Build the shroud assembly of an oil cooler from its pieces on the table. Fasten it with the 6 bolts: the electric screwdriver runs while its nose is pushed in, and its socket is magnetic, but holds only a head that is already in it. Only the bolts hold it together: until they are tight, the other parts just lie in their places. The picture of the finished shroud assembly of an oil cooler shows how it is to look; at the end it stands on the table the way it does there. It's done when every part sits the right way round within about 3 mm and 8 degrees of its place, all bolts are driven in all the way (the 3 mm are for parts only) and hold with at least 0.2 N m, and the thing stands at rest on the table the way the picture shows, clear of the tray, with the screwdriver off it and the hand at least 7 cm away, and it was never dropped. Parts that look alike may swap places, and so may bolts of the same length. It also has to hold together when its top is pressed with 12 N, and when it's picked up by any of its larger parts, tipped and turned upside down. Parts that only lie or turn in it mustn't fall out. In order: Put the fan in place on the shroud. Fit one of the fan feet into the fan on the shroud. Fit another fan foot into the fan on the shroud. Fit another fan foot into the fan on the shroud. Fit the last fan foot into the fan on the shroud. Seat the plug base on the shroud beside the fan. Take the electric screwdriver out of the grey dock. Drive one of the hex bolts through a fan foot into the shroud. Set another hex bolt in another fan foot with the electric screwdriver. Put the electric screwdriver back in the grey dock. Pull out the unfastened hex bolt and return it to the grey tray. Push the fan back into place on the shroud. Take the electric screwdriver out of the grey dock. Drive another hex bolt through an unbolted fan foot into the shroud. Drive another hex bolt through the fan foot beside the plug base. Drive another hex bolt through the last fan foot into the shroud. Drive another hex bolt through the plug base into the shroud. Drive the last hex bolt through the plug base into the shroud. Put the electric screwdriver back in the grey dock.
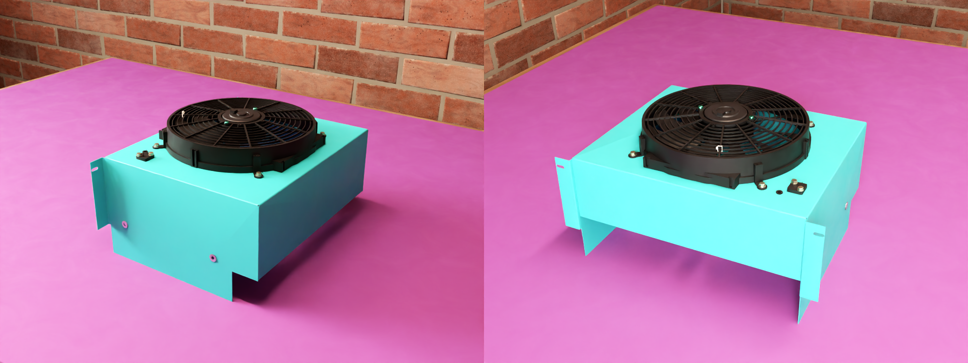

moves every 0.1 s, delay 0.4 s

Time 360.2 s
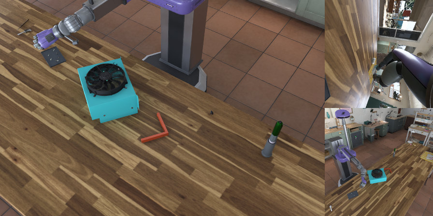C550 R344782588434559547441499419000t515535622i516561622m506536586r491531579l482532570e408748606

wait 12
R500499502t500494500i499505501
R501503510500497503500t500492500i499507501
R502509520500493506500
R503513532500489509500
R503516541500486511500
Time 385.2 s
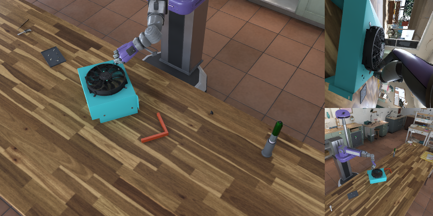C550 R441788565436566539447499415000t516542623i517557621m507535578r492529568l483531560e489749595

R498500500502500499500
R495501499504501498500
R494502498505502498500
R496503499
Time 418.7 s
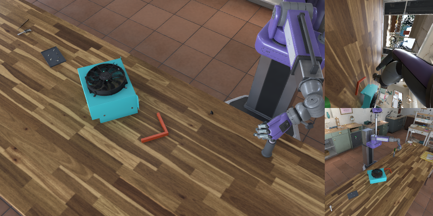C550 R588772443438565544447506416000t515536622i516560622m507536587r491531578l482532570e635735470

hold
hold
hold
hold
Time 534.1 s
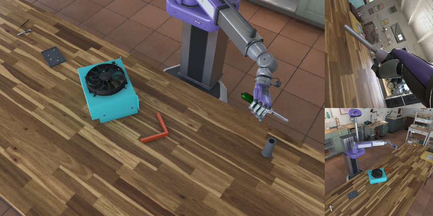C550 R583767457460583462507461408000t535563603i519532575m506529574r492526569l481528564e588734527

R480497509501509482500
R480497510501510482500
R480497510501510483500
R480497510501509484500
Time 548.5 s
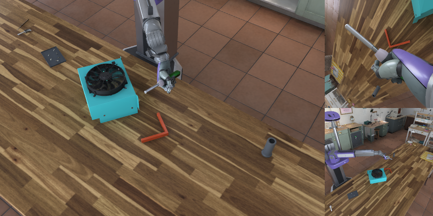C550 R511766498564516425463592487000t535563603i519532575m506529574r492526569l481529564e486734566

R527498537501499501500
R525499535
R520498528
R515498520
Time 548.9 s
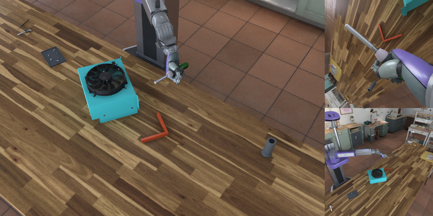C550 R522766512564516425462592487000t535563603i519532575m506529574r492527569l481529564e496734580

R508498511
hold
hold
hold
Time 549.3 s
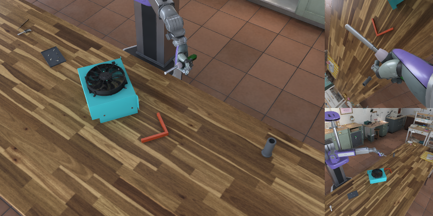C550 R531766524565516425462592487000t535563603i519532575m506529574r492527569l481529564e503734591

hold
hold
hold
hold
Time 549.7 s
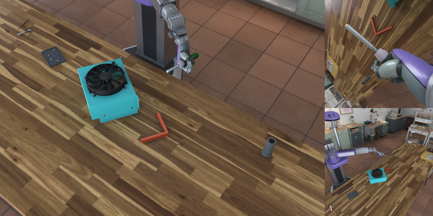C550 R532766525565517426462592487000t535563603i519532575m506529574r492527569l481529564e504734592

hold
hold
Rl502500492
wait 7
Rl502501493
hold
hold
hold
hold
hold
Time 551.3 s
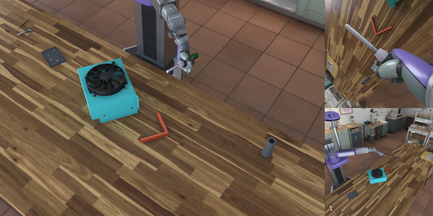C550 R532766525565517426462592487000t535563603i519532575m506529574r492527569l481529564e503734591

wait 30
Rl502500492
hold
hold
hold
hold
hold
hold
hold
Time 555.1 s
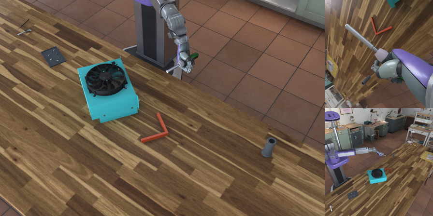C550 R532766525565517426462592487000t535563603i519532575m506529574r492527569l481529564e503734591

hold
Rl502501493
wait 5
R497498502501499501500
R490496508503497502500
R480495514506496503500
R469498522508495504500
R461503527509495505500
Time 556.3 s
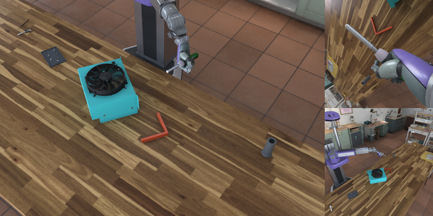C550 R532766525565517426462592487000t535563603i519532575m506529574r492527569l481529564e503734591

R457506531508496505500
R455508532508496505500
R457509531508497505500
R458509530507497504500
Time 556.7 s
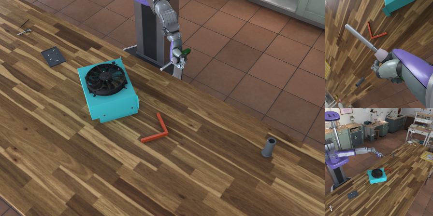C550 R521767533569527432458591494000t535563603i519532575m506529574r492527569l481529564e493730596

R457509531507497504500
R456510531507497504500
R457510530507497505500
R458510530507498505500
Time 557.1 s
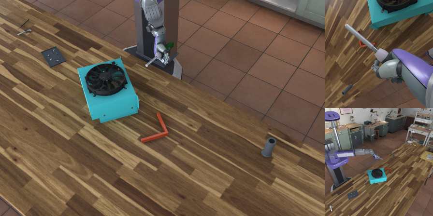C550 R503771546570537439453588500000t535563603i519532575m506529574r492527569l481529564e478730604

R458510531507498504500
R458510531507498504500
R457511531507497504500
R458511530507497504500
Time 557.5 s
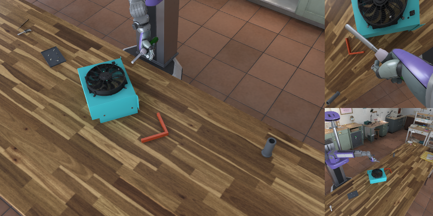C550 R485776559570546445448585506000t535563603i519532575m506529574r492527569l481529564e464731613

R457512530507498504500
R457511530507498504500
R457511531507498504500
R457510531507498504500
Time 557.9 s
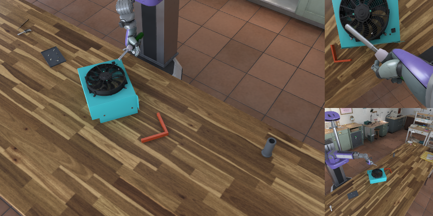C550 R468781572569554452444582512000t535563603i519532575m506529574r492527569l481529564e451733621

R457510531507498504500
R458511531507498503500
R458511531507498503500
R458510531508498504500l502500492
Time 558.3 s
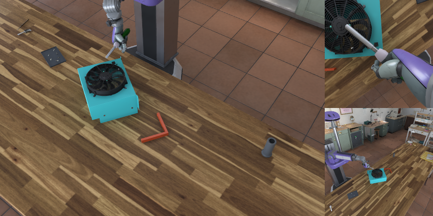C550 R450786585568561459440578517000t535563603i519532575m506529574r492527569l481529564e438735628

R457511531508498504500
R457511531508498503500
R458511531507498503500
R458511531507498503500l502500493
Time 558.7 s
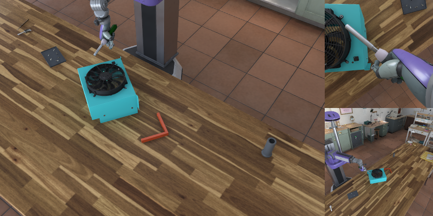C550 R433791598567566467437575523000t535563603i519532575m506529574r492527569l481529564e425737635

R458512531507498503500
R458512531507498503500
R457512531508498503500
R457512531508498504500
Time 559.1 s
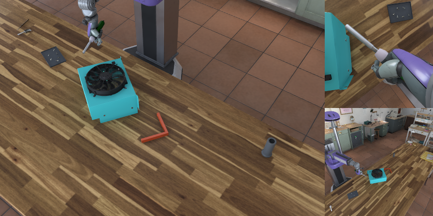C550 R416796611566571476434570528000t535563603i519532575m506529574r492527569l481529564e413740641

R457512531508498503500
R457512531507498503500
R457512530507498503500
R457513531508498503500
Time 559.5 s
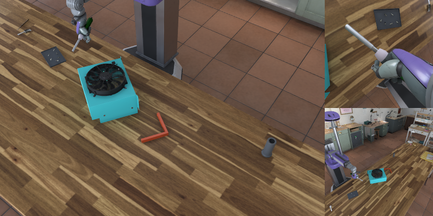C550 R398802624565575485432566532000t535563603i519532575m506529574r492527569l481528564e400744646

R457514531508497502500
R458515530508497502500l502501493
R459517530509497502500
R460518529509497502500
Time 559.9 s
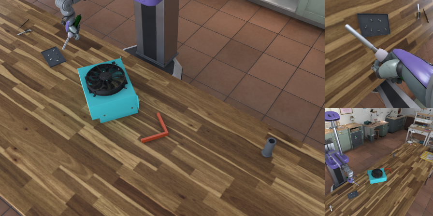C550 R381808637563577494430561537000t535563603i519532575m506529574r492527569l481528564e386748651

R461519528509496502500
R464521526509495501500l502501492
R473520520508496501500
R482517513507497501500
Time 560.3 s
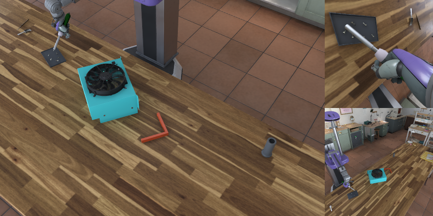C550 R364815649563577505428556540000t535563603i519532575m506529574r492527569l481529564e372755655

R491509507504498501500
R497503503
hold
hold
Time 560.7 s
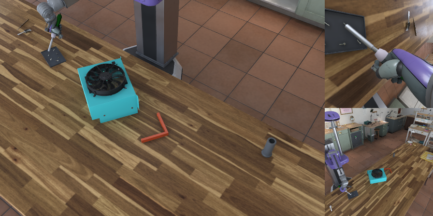C550 R352823658563576517426552542000t535563603i519532575m506529574r492527569l481529564e362764655

hold
hold
hold
hold
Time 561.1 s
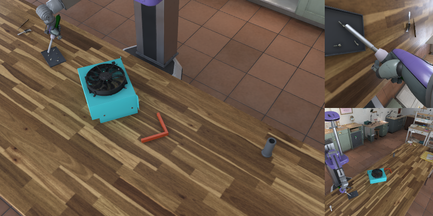C550 R352824658562576519425551542000t535563603i519532575m506529574r492527569l481529564e361765655

hold
Rl502500493
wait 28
Rl502501493
hold
hold
hold
hold
R500502501500499501500
R501506502499498501500
R501507501
R500504499
R499501497
R499499496
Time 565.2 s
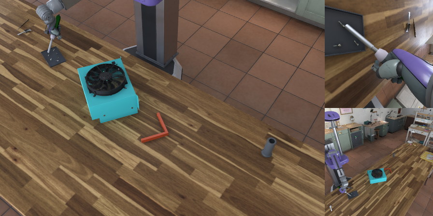C550 R352825659562576519424551542000t535563603i519532575m506529574r492527569l481529564e362766656

R498499494
R498499492
R497499491l502500492
R497498491
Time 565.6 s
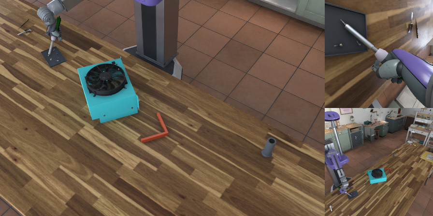C550 R351827658562576519424551541000t535563603i519532575m506529574r492527569l481529564e361767655

R497498492
R497498493500498501500
R493499498500494501500
R488499503500489500500
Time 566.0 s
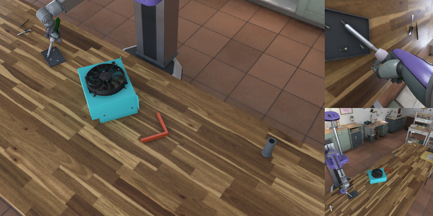C550 R350827654562576519424551541000t535563603i519532575m506529574r492527569l481529564e360767651

R483499506500485500500
R482498504499483500500
R486498502499486501500
R492499499500490501500
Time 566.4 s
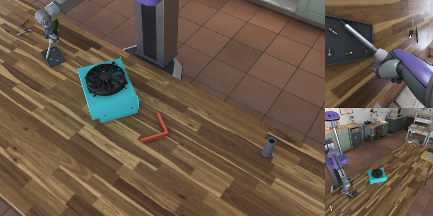C550 R348827652560576523422550536000t535563603i519532575m506529574r492527569l481529564e358767649

R499499496500495501500l502501493
R503499494
R506498492
R506498492
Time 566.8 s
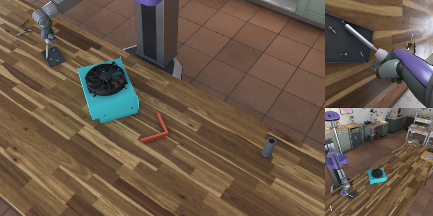C550 R341827654554576535416551519000t535563603i519532575m506529574r492527569l481529564e356767649

R506498492
R506499492
R506499492
R506499492
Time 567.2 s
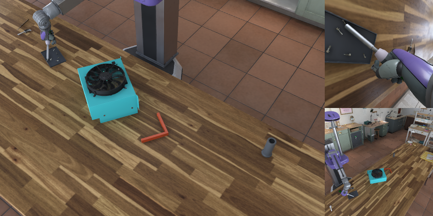C550 R342827651553576537415551516000t535563603i519532575m506529574r492527569l481529564e358767646

R505498492
R505498492
R506498492
R506499492
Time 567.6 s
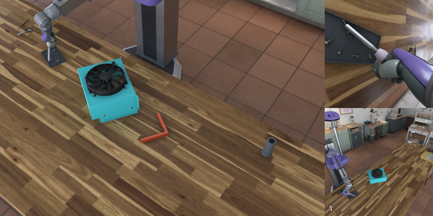C550 R345827647553576537415551516000t535563603i519532575m506529574r492527569l481529564e360767643

R505499493
R505499495
R506498496500502500500
R508498496500505500500
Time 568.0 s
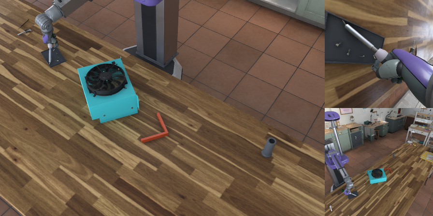C550 R347827644553576537415551516000t535563603i519532575m506529574r492527569l481529564e362767640

R510498496499507500500
R511499497499507500500
R507498501500505500500
R502497505
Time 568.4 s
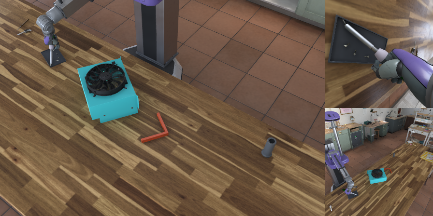C550 R350827641554576536416551518000t535563603i519532575m506529574r492527569l481529564e363767638

hold
hold
R500499501
hold
